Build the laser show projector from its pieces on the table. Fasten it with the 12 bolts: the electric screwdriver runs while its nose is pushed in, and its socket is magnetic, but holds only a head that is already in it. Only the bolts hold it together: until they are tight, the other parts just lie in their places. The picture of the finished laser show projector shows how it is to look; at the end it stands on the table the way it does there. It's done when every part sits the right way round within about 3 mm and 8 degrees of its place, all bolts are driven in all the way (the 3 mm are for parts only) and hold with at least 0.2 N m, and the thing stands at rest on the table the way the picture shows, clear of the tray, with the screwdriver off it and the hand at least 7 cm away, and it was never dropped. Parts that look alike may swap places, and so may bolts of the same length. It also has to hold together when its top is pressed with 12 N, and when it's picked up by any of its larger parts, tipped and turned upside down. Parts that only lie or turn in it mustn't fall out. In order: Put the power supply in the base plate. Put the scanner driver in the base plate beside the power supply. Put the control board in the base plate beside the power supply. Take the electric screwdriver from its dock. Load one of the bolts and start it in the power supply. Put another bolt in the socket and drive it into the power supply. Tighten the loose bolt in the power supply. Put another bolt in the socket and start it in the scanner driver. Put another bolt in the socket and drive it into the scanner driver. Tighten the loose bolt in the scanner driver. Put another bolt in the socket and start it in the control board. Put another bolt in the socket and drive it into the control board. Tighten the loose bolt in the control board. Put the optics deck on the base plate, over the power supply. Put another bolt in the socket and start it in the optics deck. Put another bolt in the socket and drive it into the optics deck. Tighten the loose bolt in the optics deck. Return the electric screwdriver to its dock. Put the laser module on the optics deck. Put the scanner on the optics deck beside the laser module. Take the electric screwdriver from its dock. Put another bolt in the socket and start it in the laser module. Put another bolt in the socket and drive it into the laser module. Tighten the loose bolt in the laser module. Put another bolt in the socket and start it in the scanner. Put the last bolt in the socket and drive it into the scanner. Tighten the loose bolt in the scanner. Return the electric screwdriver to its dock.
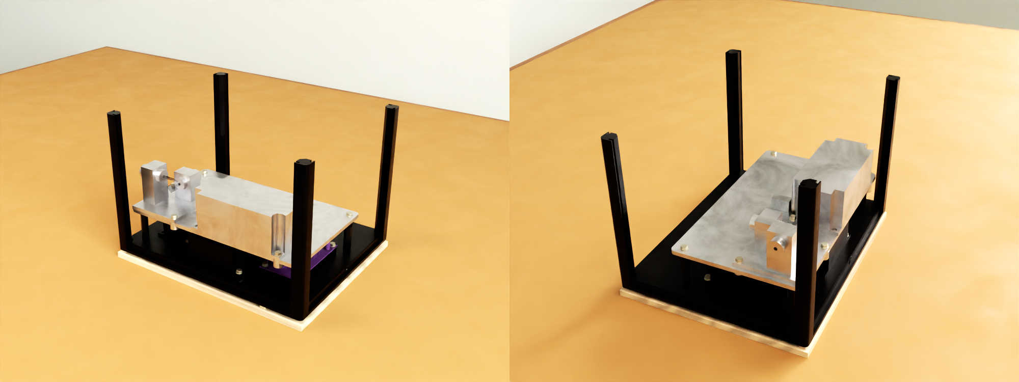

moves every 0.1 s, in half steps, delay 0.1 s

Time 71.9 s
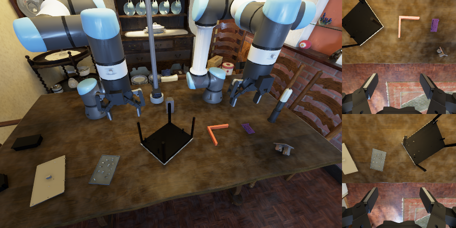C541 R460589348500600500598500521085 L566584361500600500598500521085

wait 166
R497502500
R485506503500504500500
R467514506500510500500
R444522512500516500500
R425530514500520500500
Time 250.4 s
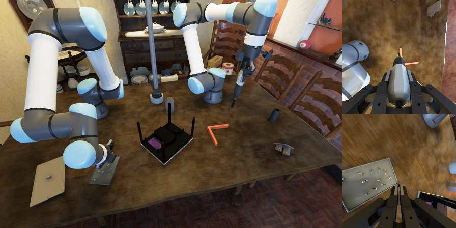C541 R429650355492578562543447573002 L579589418500600500502500400032

R506488528523526513500 L395486480500520503500
R506488528524526512500 L393486480500518503500
R506488525524526512500 L395486480499518502500
R507488526523528513500 L395486480499518502500
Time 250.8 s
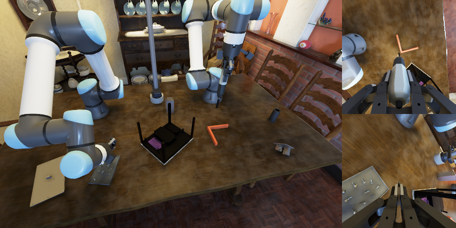C541 R431647361498566575561441554002 L557587415500600500488500401032

R506488528523528513500 L393486480500518503500
R506488528524526512500 L395488480500518503500
R506488528524528512500 L393488480500518503500
R507488526523528513500 L395488480500518503500
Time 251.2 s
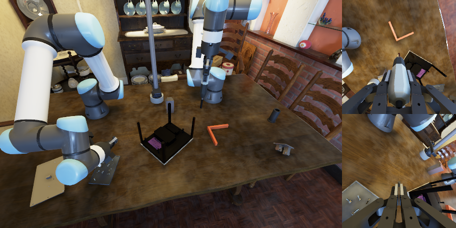C541 R432645367508553584575441529002 L533584411500600501474501403032

R507488526523528513500 L394488479500520503500
R507488526523526513500 L394488479500520503500
R506486525523526513500 L394488479499518502500
R506486525523526513500 L397486479499518502500
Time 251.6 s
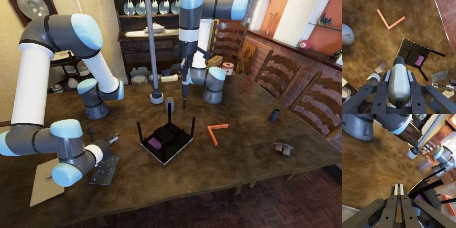C541 R434642373521540589585447504002 L510582407500600500460501408032

R507488526521526512500 L397486479500518503500
R506488525521526512500 L395488480500518503500
R506488525523528513500 L393488480500518503500
R507488526523528513500 L393488480500518503500
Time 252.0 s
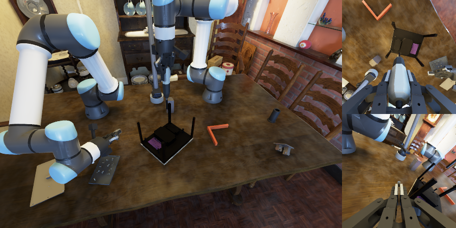C541 R435639378536528589588458478002 L488579403500600501448500415032

R507488526521526512500 L397488481500518503500
R507486526523526513500 L395488480499518502500
R506486525523528513500 L395486477499518502500
R507488523521528512500 L395488477502518501500
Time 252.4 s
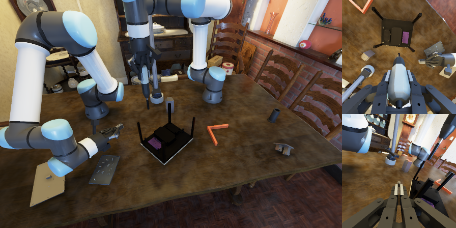C541 R437636384551518584585472455002 L465577399500600500437500422032

R507488523521528512500 L398490480502518501500
R507488526523526513500 L407494482499518502500
R506488525522526515500 L421500483499514502500
R506490525520524513500 L445512489500510500500
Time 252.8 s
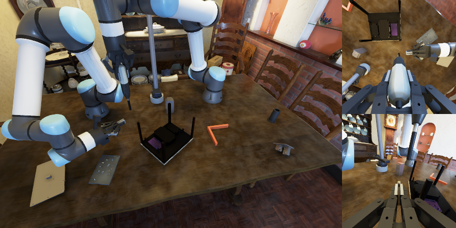C541 R438634389566510575575489435002 L445576395500600501428500431032

R505490519517520511500 L469518493
R504492514512516507500 L487516497500502503500
R502496507507510503500 L500510497
hold
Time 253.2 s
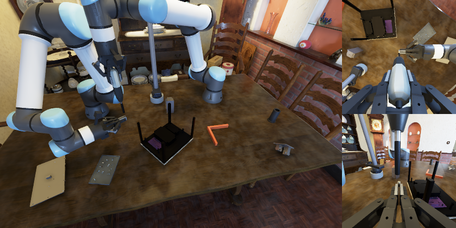C541 R439632392574507567567500426002 L441579395499600501426500433032

R499500502
L500496500
hold
hold
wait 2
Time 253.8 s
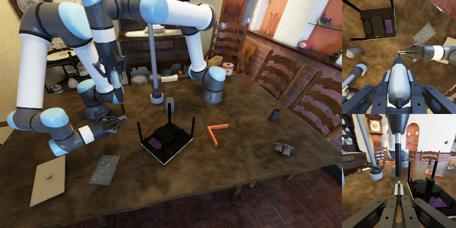C541 R439632393574507567567500426002 L441579394499600501426500433032

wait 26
L500500500
L500502500
L501504498
L501506498
L501508498
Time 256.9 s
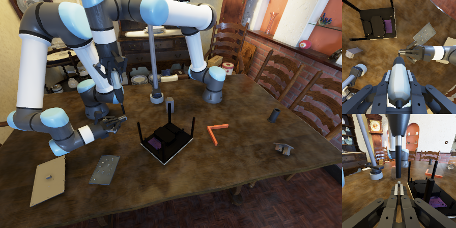C541 R439632393574507567567500426002 L441581394499600501426500433032

R500498500 L501506498
L501502498
L500502500
L499502502
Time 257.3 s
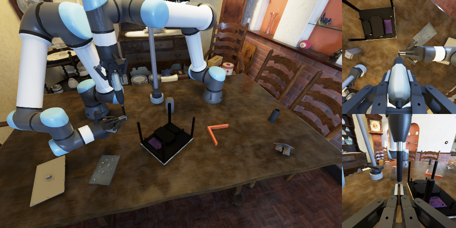C541 R439632393574507567567500426002 L441582394499600501426500433032

L500502500
L500504500
L500508500
L500510500
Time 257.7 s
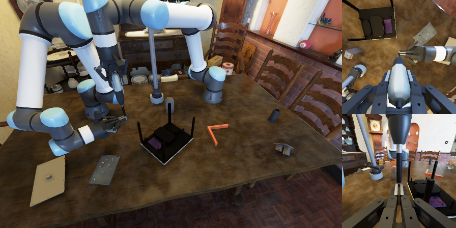C541 R439632393574507567567500426002 L441583394499600501426500433032

L500514500
L500512500
hold
L500502500
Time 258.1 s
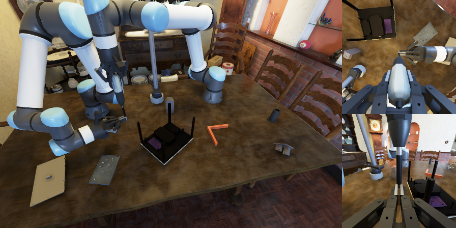C541 R439632393574508567567500426002 L441585394499600501426500433032

L502496501
hold
L500500500
L500500500
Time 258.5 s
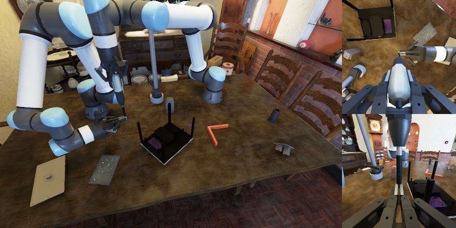C541 R439632393574507567567500426002 L441584394499600501426499433032

hold
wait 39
R500500500500500500514
R500500500500500500507
hold
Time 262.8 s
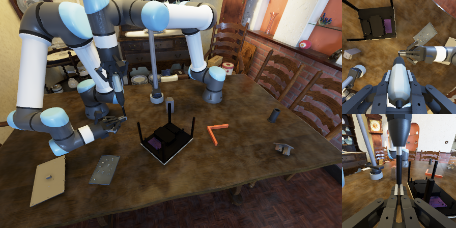C541 R439632393574508567567500426019 L441584394499600501426500433032

hold
R498500499 L500494500
R491500492 L500488500
R481502482 L504480498
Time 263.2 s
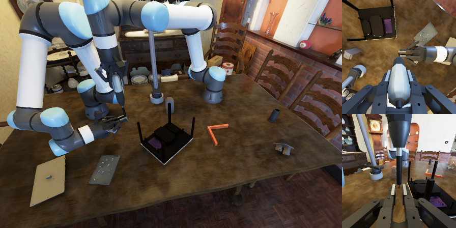C541 R439632392574507567567500426013 L441584394499600501426500433032

R470506471499502504500 L518480497
R464510461497506510497 L537486496
R468512464496510517500 L558504495
R474516466496514525500 L577518493
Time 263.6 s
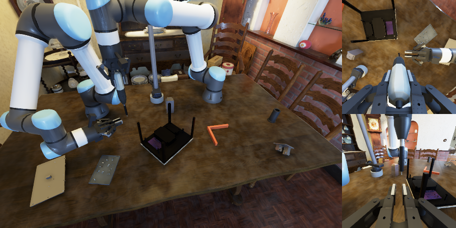C541 R432634386575512565565503424010 L447581394499600501426500433032

R481520469493516531500 L589530492499500502500
R484520472492518532500 L594534491
R486520473492518535500 L596536492500500500500
R487522472492520535500 L596538492
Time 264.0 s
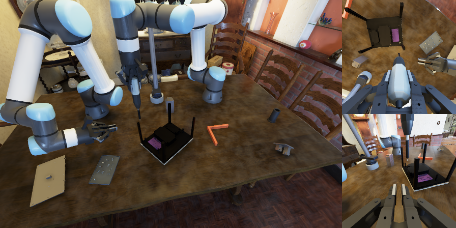C541 R428638378578534553552514415010 L469590391497600501426498433032

R486522473491520534500 L593536493500500500500
R486520473491518534500 L592536491
R486520473492518535500 L592536491500500500500
R486522473492518535500 L593538493500500500500
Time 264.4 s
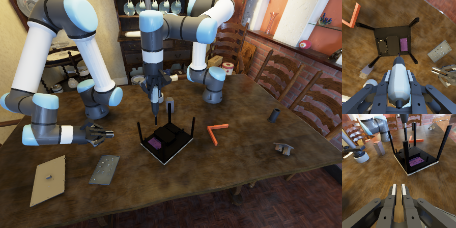C541 R425643373574553542538519409010 L486598390496600501426498433032

R484520475491518534500 L590536493
R484520475491518534500 L583534492500500500500
R483520473492520535500 L563532492
R484520472492520535500 L542528495
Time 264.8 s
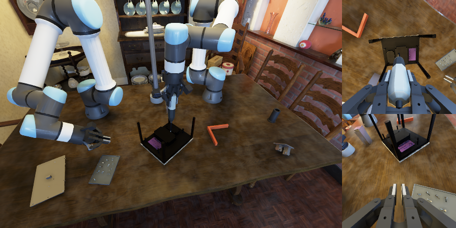C541 R421647367564571530520522405010 L505606388495600501426497433032

R484520472491518534500 L520518498
R483520473491518534500 L507510498
R483520473492518535500
R483520473492518535500 L500500500
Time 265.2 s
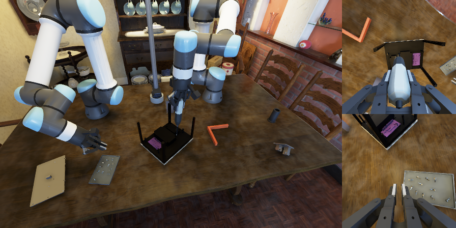C541 R417652361547586518502520402010 L509610388496600501426497433032

R483520473491520534500
R483520473491518534500
R483520473492518535500
R483518473492518532500
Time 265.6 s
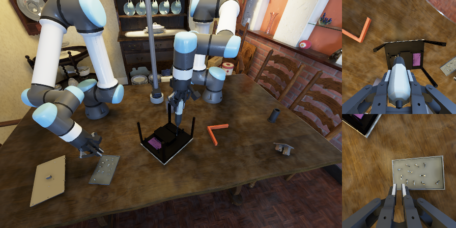C541 R413656355526596509484513402010 L509610388496600501426497433032

R483516476492518532500
R486516479493516531500
R490514484494512523500
R493510489496506515500
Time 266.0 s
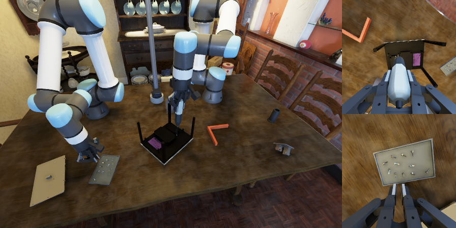C541 R410660350505600502470504405010 L509610388496600501426497433032

R497504495498502509500
hold
hold
hold
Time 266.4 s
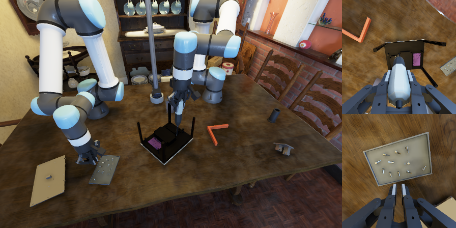C541 R409660349500600501468501405010 L509610388496600501426497433032

hold
hold
hold
hold
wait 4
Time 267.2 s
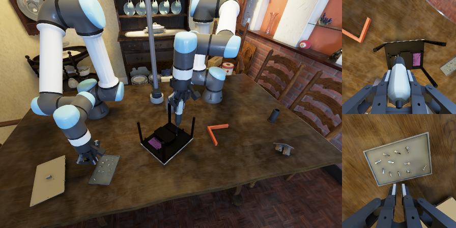C541 R409660349500600501468501405010 L509610388496600501426497433032

hold
hold
hold
hold
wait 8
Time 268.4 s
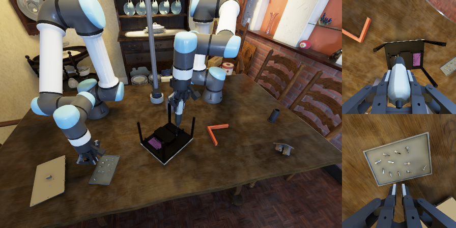C541 R409660349500600501468501405010 L509610388496600501426497433032

hold
hold
hold
hold
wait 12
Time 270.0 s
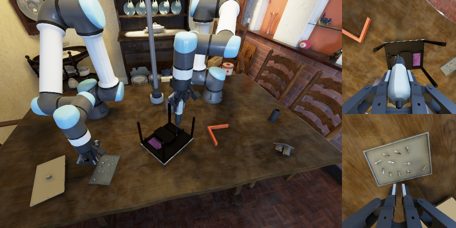C541 R409660349500600501468501405010 L509610388496600501426497433032

hold
hold
hold
hold
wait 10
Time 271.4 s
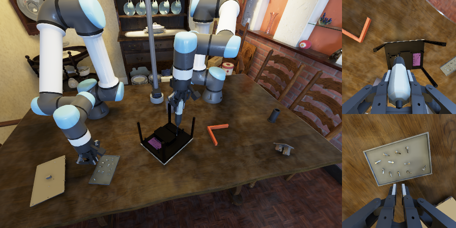C541 R409660349500600501468501405010 L509610388496600501426497433032

hold
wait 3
R501502498500498503500 L500500500
R504506498501490506500 L499504502
R508510496501482511500 L499510502
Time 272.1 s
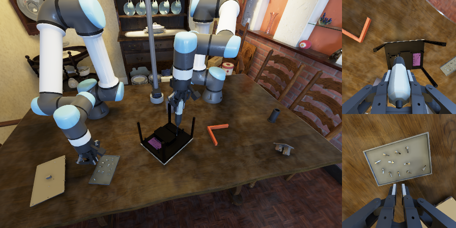C541 R409661349498600501469501405010 L509611388496600501426497433032

R511512493502476517500 L500514500
R512514494503474518500 L500516500
R511514496505476517500 L498516499
R507512498503482513500 L496514499
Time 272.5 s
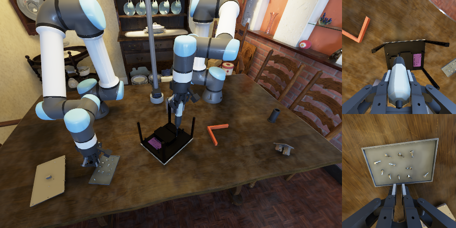C541 R412663348487599502487500401010 L509614388496600501426497433032

R504510498501490506500 L496510499
R501508498 L497506500
R500508500 L499504502
R500508500 L500502500
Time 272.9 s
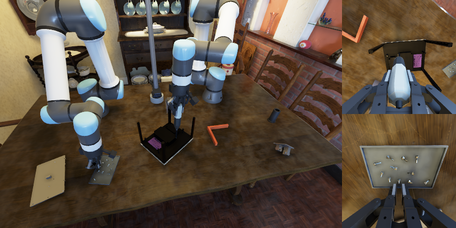C541 R412666347483598502493501400010 L508617388496600501426497433032

R500506500 L500502500
R500504500 L500504500
L500504500
hold
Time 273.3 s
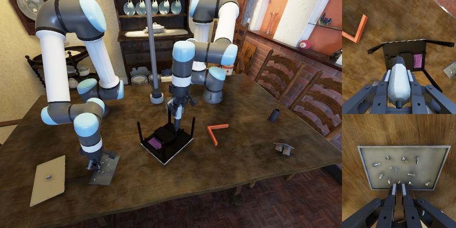C541 R412667348483598502493501400010 L508618388496600501426497433032

hold
R500500500500500500503
R500500500500500500503
R500500500500500500503
